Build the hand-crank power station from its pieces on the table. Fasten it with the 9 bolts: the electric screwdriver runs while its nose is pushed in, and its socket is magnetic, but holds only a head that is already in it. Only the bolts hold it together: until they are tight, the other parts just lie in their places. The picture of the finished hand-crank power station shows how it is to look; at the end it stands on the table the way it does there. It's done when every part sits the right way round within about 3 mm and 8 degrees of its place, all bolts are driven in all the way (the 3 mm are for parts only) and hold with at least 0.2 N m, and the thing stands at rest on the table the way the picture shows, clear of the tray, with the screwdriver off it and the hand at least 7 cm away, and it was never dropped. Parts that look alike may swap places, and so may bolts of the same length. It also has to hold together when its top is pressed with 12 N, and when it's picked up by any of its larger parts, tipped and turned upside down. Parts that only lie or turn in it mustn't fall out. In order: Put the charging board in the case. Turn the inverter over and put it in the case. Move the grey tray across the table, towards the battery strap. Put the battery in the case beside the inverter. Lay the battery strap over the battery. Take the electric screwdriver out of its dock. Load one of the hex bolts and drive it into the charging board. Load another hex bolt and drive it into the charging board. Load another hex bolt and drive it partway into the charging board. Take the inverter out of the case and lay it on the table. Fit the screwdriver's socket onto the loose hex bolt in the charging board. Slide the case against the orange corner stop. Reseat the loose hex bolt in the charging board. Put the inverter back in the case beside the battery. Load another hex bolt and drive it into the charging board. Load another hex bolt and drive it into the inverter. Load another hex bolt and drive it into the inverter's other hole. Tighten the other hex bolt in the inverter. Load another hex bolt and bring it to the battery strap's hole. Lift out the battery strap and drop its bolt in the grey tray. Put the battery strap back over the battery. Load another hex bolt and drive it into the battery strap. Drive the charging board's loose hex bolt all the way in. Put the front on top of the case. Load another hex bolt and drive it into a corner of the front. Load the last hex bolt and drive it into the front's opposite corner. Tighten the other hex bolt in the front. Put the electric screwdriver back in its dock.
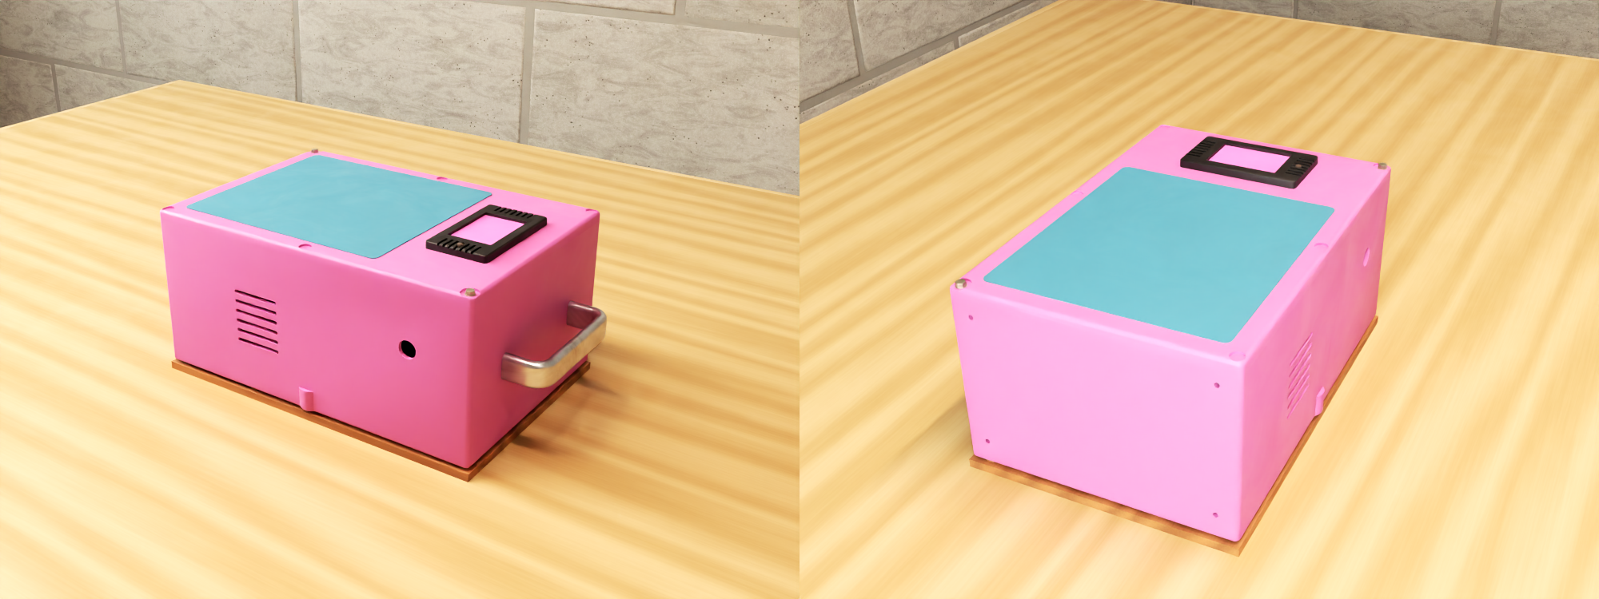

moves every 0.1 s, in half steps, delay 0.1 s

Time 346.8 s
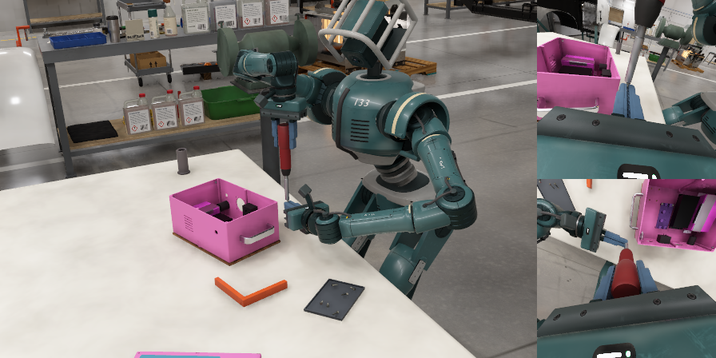C522 R504631634499600500412499548035e480590704 L504672634455509589589500545002e600650572

R502510498
hold
hold
hold
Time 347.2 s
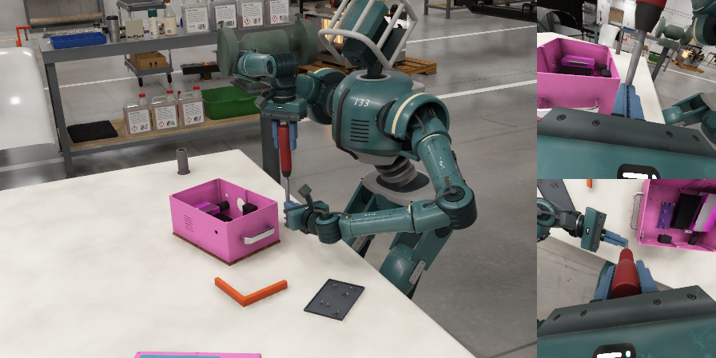C522 R504632634500600500412500548034e480591704 L504672634455509589589500545002e600650572

hold
R498500500
R498494500
R498494500
